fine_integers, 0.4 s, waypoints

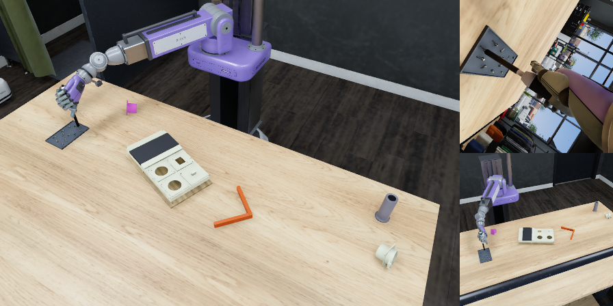R 736 -327 141, 61 -73 -33, 72 67 -16, 0, tips 65 96 79, 22 48 89, 5 38 83, -11 36 79, -28 40 74. Base. Camera 1426 809 1021, -62 -33 -71, -48 88 1
73649,-32719,14095,6788,18445,-6995,0,6515,9581,7876,2157,4768,8913,522,3786,8332,-1085,3642,7945,-2782,3957,7428,0,0,0

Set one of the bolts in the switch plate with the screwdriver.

73638,-32683,13897,6807,18487,-6993,0,6424,9557,7931,2161,4624,8614,515,3725,7876,-1087,3573,7576,-2783,3949,7346,3,-17,0
